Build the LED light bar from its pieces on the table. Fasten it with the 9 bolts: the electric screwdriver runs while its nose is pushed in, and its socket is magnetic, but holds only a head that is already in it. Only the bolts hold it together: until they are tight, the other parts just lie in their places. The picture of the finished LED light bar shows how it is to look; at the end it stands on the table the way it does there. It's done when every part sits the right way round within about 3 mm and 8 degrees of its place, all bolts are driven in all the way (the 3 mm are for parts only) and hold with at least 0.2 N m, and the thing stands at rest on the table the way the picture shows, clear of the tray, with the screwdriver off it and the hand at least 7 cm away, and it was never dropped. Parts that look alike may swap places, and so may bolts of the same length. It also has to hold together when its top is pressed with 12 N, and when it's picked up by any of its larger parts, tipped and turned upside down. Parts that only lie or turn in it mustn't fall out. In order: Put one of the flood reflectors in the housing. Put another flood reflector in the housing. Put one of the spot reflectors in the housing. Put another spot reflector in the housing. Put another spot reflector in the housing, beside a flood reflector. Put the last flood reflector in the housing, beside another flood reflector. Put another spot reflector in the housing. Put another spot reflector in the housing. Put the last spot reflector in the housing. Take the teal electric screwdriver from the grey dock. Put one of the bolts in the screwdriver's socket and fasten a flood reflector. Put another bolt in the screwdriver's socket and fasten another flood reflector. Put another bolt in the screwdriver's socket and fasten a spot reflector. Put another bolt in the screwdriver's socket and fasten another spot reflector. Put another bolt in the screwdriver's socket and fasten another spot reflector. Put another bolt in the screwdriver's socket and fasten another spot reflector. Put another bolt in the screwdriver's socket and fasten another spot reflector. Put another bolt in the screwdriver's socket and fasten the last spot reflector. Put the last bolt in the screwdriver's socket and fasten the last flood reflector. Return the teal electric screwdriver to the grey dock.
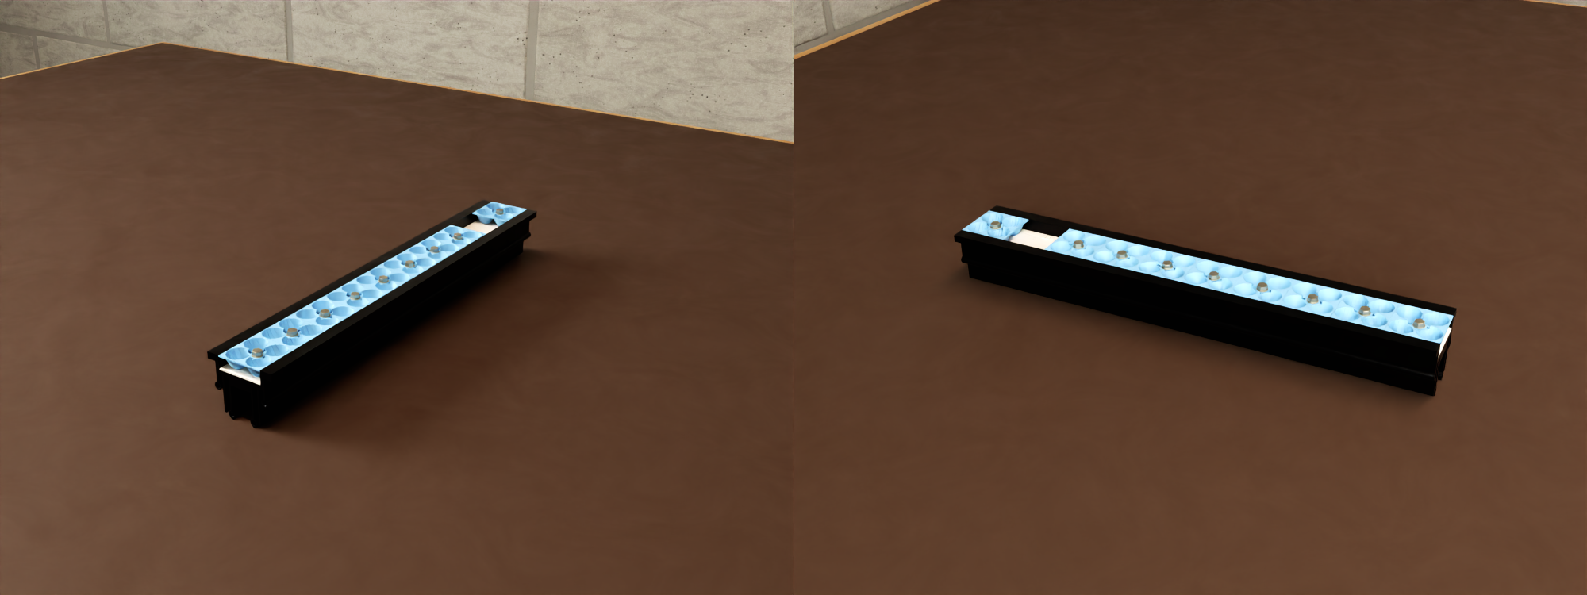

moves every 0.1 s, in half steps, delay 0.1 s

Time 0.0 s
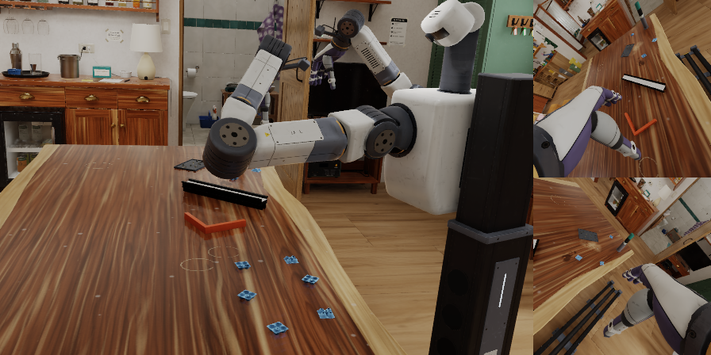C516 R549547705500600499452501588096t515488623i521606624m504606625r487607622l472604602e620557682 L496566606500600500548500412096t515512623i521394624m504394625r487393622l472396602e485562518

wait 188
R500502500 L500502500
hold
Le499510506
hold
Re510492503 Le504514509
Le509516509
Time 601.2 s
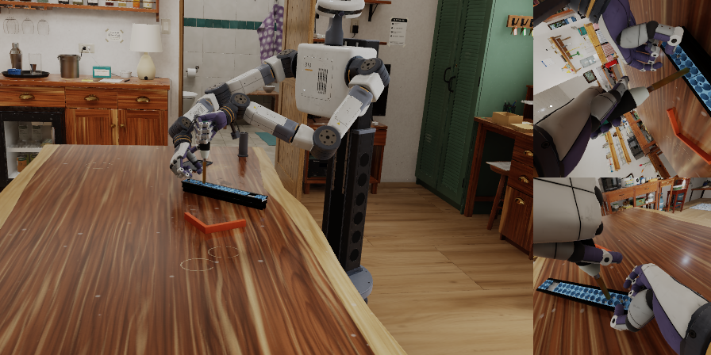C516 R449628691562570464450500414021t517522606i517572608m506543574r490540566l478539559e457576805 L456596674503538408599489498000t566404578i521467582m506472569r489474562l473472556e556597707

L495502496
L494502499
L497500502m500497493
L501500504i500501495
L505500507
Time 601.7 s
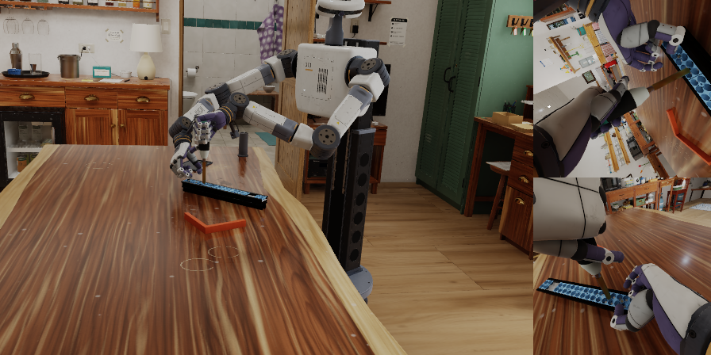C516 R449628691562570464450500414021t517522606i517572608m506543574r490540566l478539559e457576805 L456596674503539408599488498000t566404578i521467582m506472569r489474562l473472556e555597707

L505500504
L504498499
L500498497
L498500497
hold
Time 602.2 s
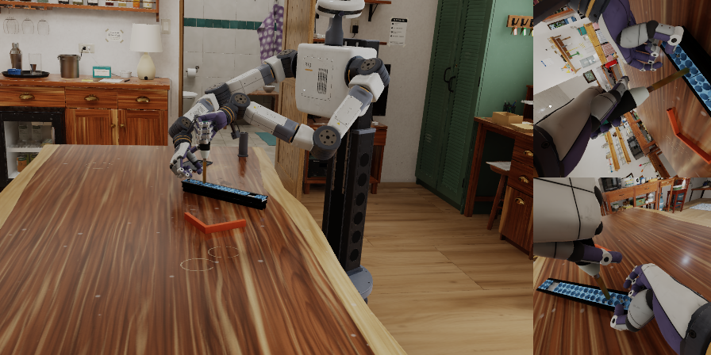C516 R449629691562570464450500414021t517522606i517572608m506543574r490540566l478539559e457576805 L456596674503539408599489498000t566404578i521467582m506472569r489474562l473472556e556597707

hold
hold
hold
Le497518527
hold
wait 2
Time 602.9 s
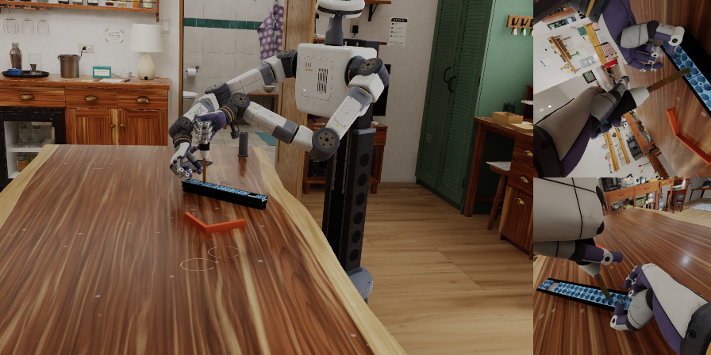C516 R449628691562570464450500414021t517522606i517572608m506543574r490540566l478539559e457576805 L456596674503539408599488498000t566404578i521467582m506472569r489474562l473472556e555599711

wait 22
L500502500
L500504500
L500506500
L500508500
L499508498
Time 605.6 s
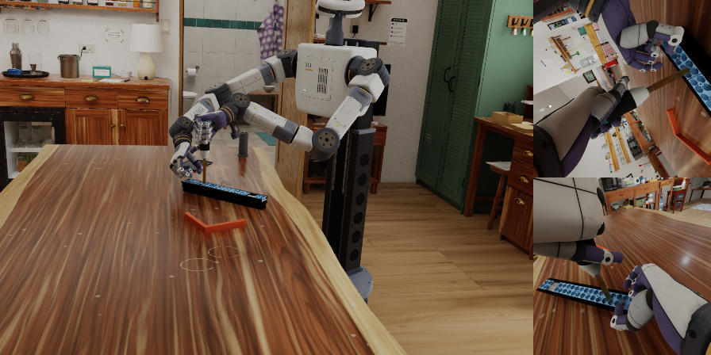C516 R449628691561570464450500414021t517522606i517572608m506543574r490540566l478539559e457576805 L456596674503539408599489498000t566404578i521467582m506472569r489474562l473472556e555599711

L500508497
hold
hold
L499508498
hold
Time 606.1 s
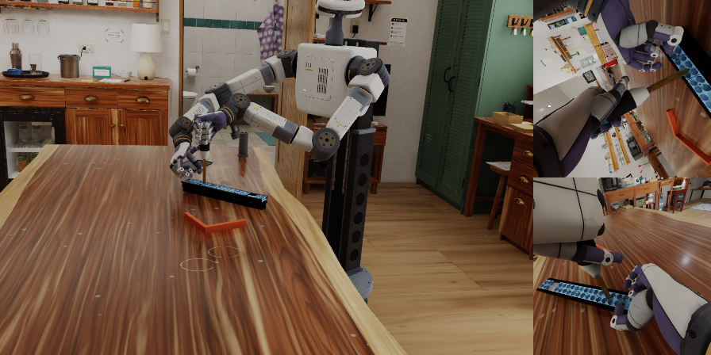C516 R449628691561570464450500414021t517522606i517572608m506543574r490540566l478539559e457576805 L456597674503539408599489498000t566404578i521467582m506472569r489474561l473472556e555599711

L499508498
hold
hold
hold
L502508499
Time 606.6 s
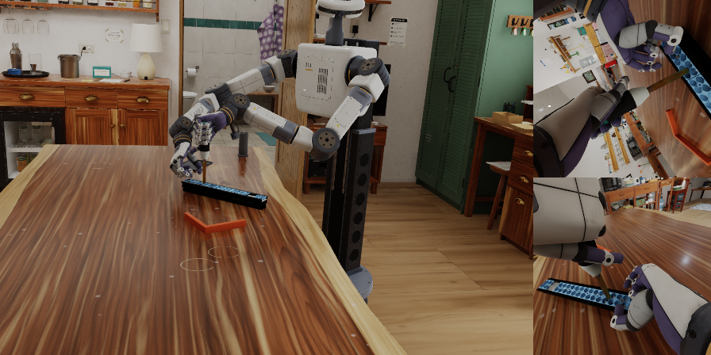C516 R449628691561570464450500414021t517522606i517572608m506543574r490540566l478539559e457576805 L456597674503540408599489498000t566404578i521467581m506472568r489474561l473472556e555599711

hold
hold
L499508498
hold
hold
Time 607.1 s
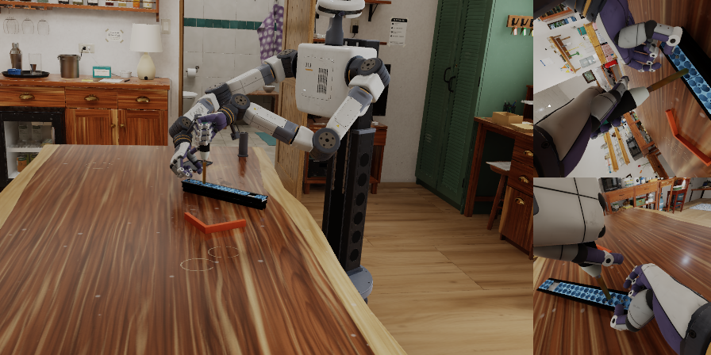C516 R449628691561570464450500414021t517522606i517572608m506543574r490540566l478539559e457576805 L456597674503540408599489498000t566404578i521467581m506472568r489474561l473472556e555600711

L499508498
hold
hold
hold
L500508500
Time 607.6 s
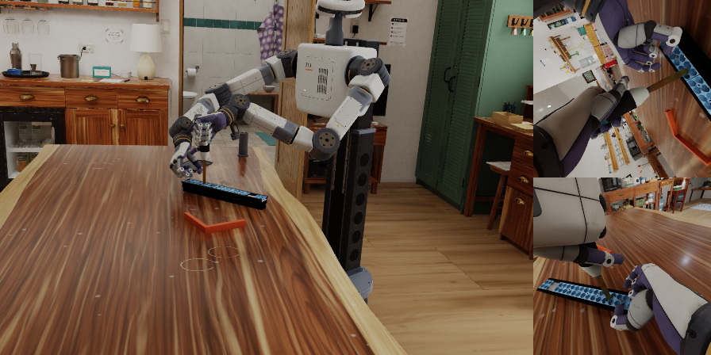C516 R449628691561570464450500414021t517522606i517572608m506543574r490540566l478539559e457576805 L456598674503540408599489498000t566404578i521467581m506472568r489474561l473472556e555600711

hold
hold
L500508497
hold
hold
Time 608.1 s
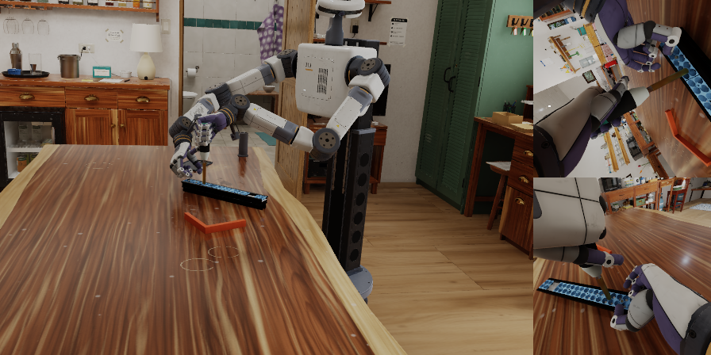C516 R449628691561570464450500414021t517522606i517572608m506543574r490540566l478539559e457576805 L456598674503539408599489498000t566404578i521467581m506472568r489474561l473472556e555600711

L499508498
hold
hold
hold
hold
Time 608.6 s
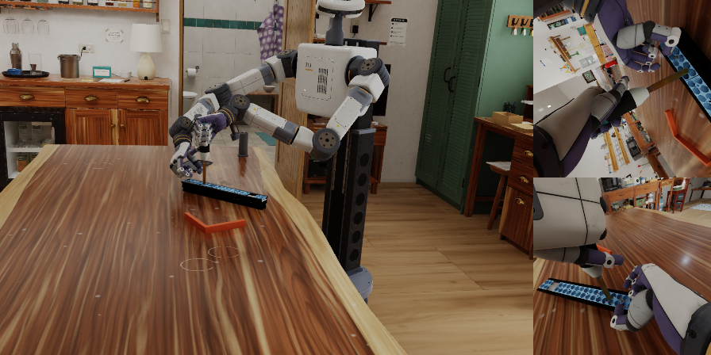C516 R449628691561570464450500414021t517522606i517572608m506543574r490540566l478539559e457576805 L456598674503540408599489498000t566404578i521467581m506472568r489474561l473472556e555600711

L500508500
hold
hold
L500508497r500497495
hold
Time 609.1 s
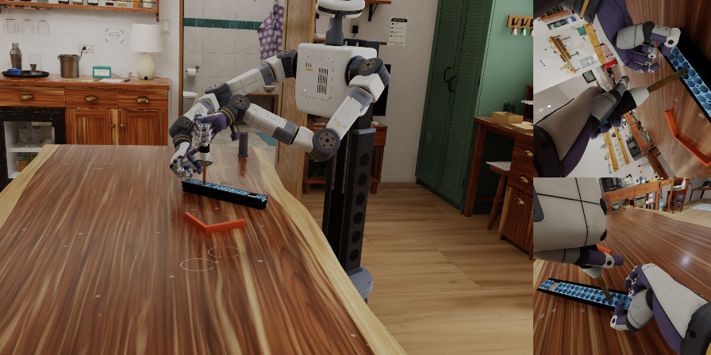C516 R449628691561570464450500414021t517522606i517572608m506543574r490540566l478539559e457576805 L456598674503539408599489498000t566404578i521467581m506472568r489474561l473472556e555600711

hold
L499508498i500501495m499497494r499497495l501500499
hold
hold
Ll500499498
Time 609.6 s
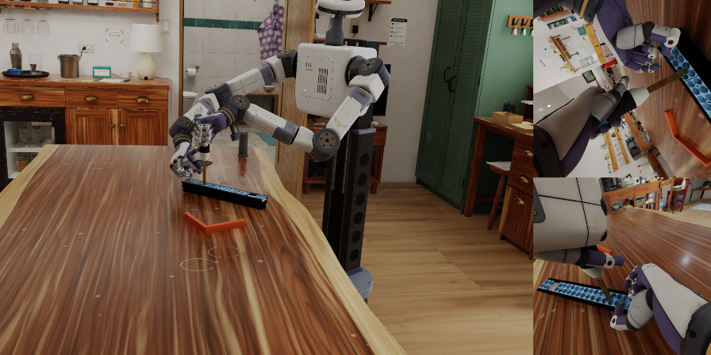C516 R449628691561570464450500414021t517522606i517572608m506543574r490540566l478539559e457576805 L456598674503540408599489498000t566404578i521468581m505472568r489474560l473472556e555600711

hold
Le495534558
hold
hold
Lm500497494r500497495
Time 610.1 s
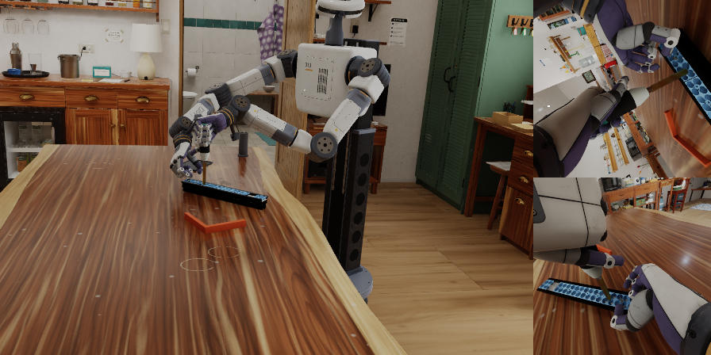C516 R449628692562570464450500414021t517522606i517572608m506543574r490540566l478539559e457576805 L456598674503540408599489499000t565404578i521468580m505473567r489474559l473472555e554604718

Lm500497494
Ll501500498
hold
hold
hold
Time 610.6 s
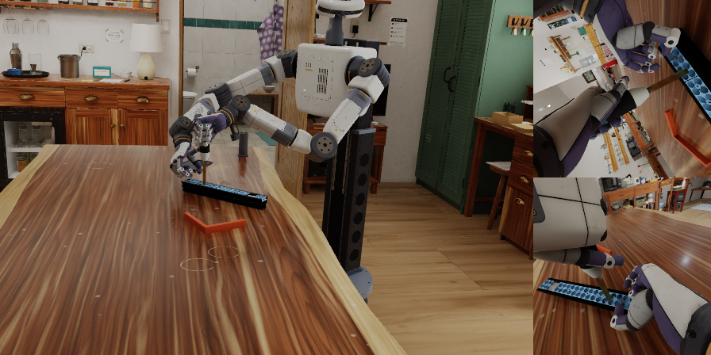C516 R449628691561570464450500414021t517522606i517572608m506543574r490540566l478539559e457576805 L456598674503540408599489498000t566404578i521468581m505473567r489474560l473473555e554604718

hold
hold
hold
hold
hold
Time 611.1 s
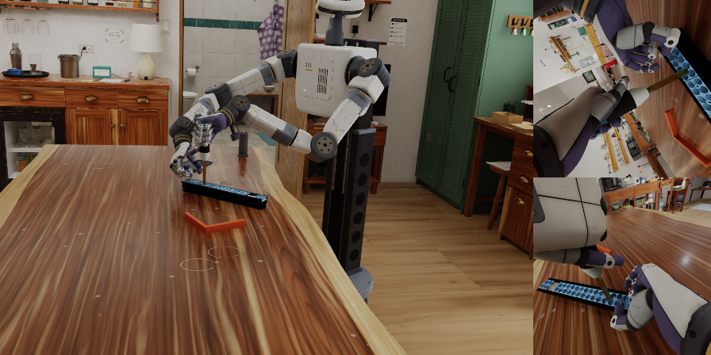C516 R449628691561570464450500414021t517522606i517572608m506543574r490540566l478539559e457576805 L456598674503540408599489498000t566404578i521468581m505473567r489474560l473473555e554604718

hold
hold
hold
hold
hold
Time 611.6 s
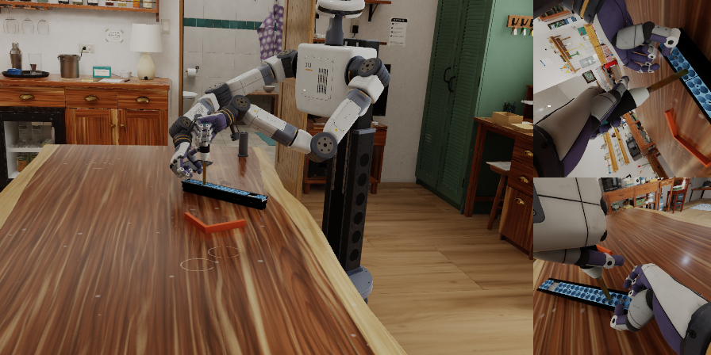C516 R449628691561570464450500414021t517522606i517572608m506543574r490540566l478539559e457576805 L456598674503540408599489498000t566404578i521468581m505473567r489474560l473473555e554604718

hold
hold
hold
hold
hold
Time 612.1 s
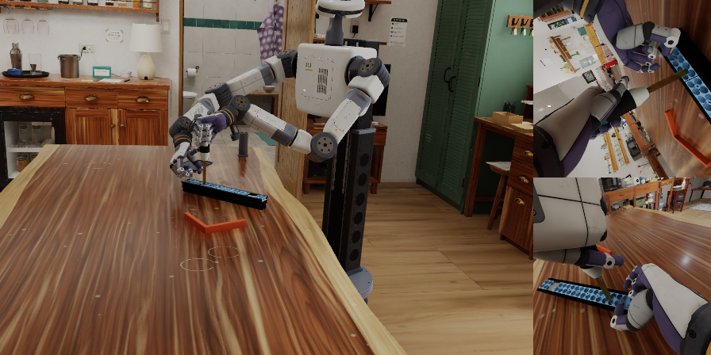C516 R449628691561570464450500414021t517522606i517572608m506543574r490540566l478539559e457576805 L456598674503540408599489498000t566404578i521468581m505473567r489474559l473473555e554604718

hold
hold
hold
hold
hold
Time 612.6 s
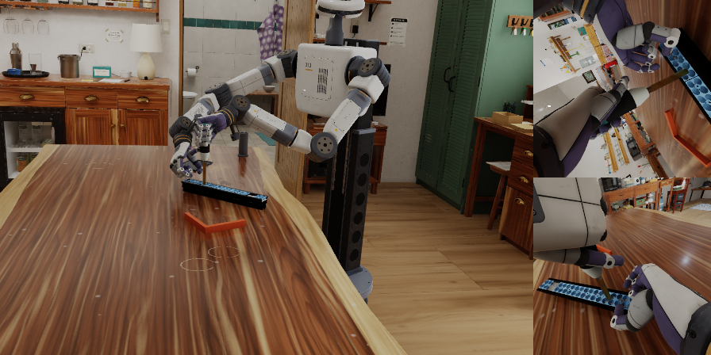C516 R449628691561570464450500414021t517522606i517572608m506543574r490540566l478539559e457576805 L456598674503540408599489498000t566404578i521468581m505473567r489474559l473473555e554604718

hold
hold
hold
hold
hold
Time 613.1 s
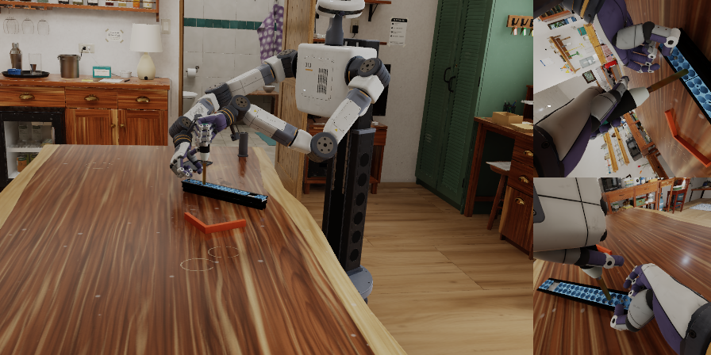C516 R449628691561570464450500414021t517522606i517572608m506543574r490540566l478539559e457576805 L456598674503540408599489498000t566404578i521468581m505473567r489474559l473473555e554604718

hold
hold
hold
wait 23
R496500501
R488496504 L500504500e507498490
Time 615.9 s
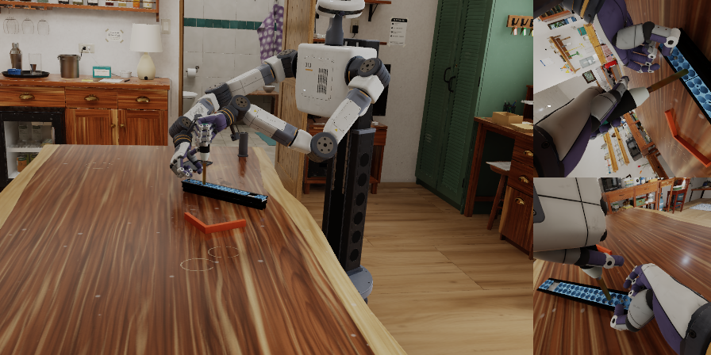C516 R449628691561570464450500414021t517522606i517572608m506543574r490540566l478539559e457576805 L456598674503540408599489498000t566404578i521468581m505473567r489474559l473473555e554604718

R473488507 L502502499498500501500
R457476511 L505502497500500503500e513496481
R452472522500498500500t501511500i502488500 L511504492504500509500e525498473
R454472535501494504500t501512500 L521506488508500514500e538502463
R467480550501488509500e475482537 L527508483510500520500e547506462
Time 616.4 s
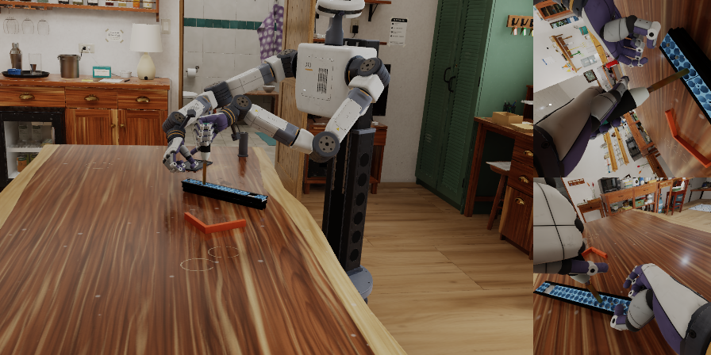C516 R441624694562570464450500413019t517523606i517570608m506543574r490540566l478539559e456574806 L457598673501541409600492498000t566404578i521468581m505473567r489474559l473473555e556603714

R480486566502482516500t500504500i500498500 L529512482511500522500e551506461
R491494580502478520500t500495500i500498499m500500499r500500499 L529514482511500522500e552508470
R499496589503474522500t500497499i500496498m500500497r500500497l501500498 L529516482512500521500
R506496594503472522500t500501498i501493497 L527516483512500521500
R508496597502472523500i501494498m500500497r500500497l501501497 L526516484511500522500e544530513
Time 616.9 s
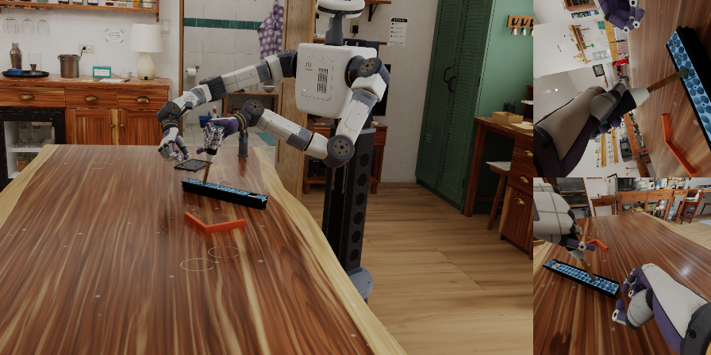C516 R436621713555580475465495407007t518530606i518560607m506543573r490540565l479539559e449570821 L464600670493550414599511498000t566404578i521468581m505473567r489474559l473473555e568605707

R508496600503472525500t501504499m500500497r500500497 L524514485510500520500
R510496601505472524500t500504499m500500497r500500497l500500498 L521512488508500519500
R511498598503472522500t500501502i499505503m500500502r500500502l500499503e494476581 L514504492504500512500
R512502600503470522500m500500502r500499503l500499504 L508494497502500506500
R509500599505472524500i499505502 L503480498
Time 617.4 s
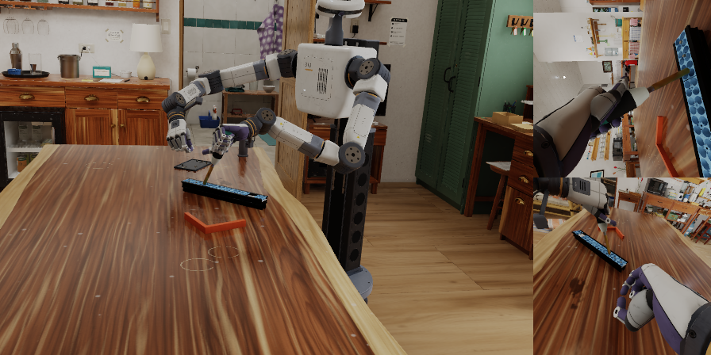C516 R438620739541591489490493401000t518535605i519555606m506543569r490540561l479539556e445565844 L469604667483556419596528499000t566404578i521468581m506473567r489474559l473473555e577610709

R505498600505472524500m500500502r500500502 L503468500
R502498599503472525500m500500502 L508460514501504502500
R505500597502472523500m500500502 L514456537503514505500
R508508590502474520500m500500502r500501501 L522456558507524510500
R508518583501476519500 L527456576509530513500
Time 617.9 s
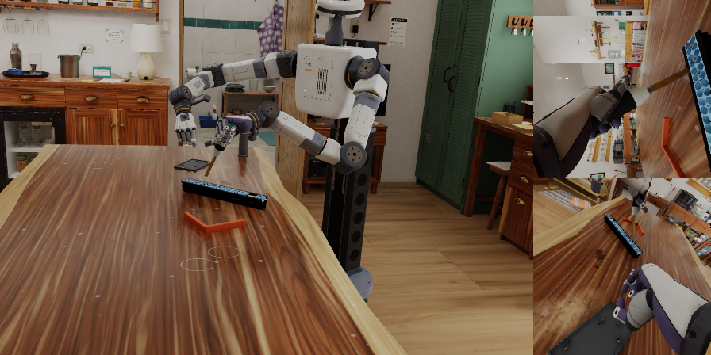C516 R438621765521598499516496401002t518534607i518560608m506543573r490540565l479539560e448560864 L470596669479556420595530496000t566404578i521468581m505473567r489474559l473473555e578609707

R505528575500478517500e519486550 L529456585509534513500
R503538566500482514500 L528458591510536515500
R503546557499484513500 L527458589510538515500
R506554550498486511500 L524460586510538515500
R505550538497488510500 L524462581510536515500
